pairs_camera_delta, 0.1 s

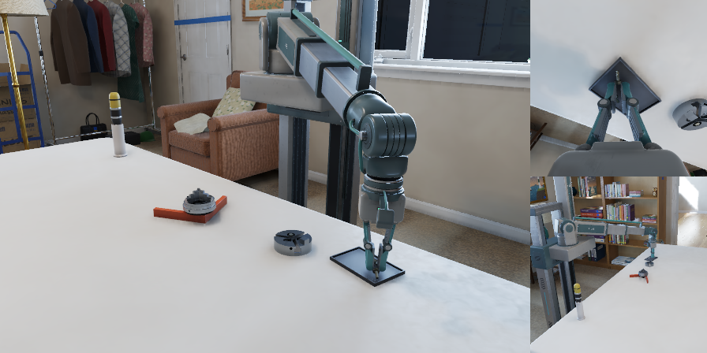R 197 150 771, 0 95 31, -99 -5 15, 7. Base. Camera 405, 0 -95 -31

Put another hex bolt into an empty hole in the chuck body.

position x=-5 y=-18 z=-3 rotation rx=+1.0 ry=+2.3 rz=-0.6 grip=-2
